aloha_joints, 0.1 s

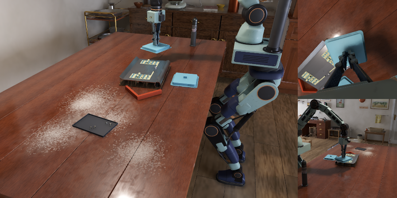R joints -12 34 -12 95 8 52 21, 552 34 131, 0 -1 -100, -38 -93 1, 7. Torso joints 305. Base. Camera 100 1425 554, 29 -82 -49, -94 -34 0
[-0.216, 0.594, -0.201, 1.653, 0.135, 0.909, 0.359, 0.05, 0.305, 0.000, 0.000, 0.000]

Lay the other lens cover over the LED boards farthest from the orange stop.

[-0.250, 0.603, -0.152, 1.613, 0.112, 0.939, 0.293, 0.00, 0.305, 0.000, 0.000, 0.000]
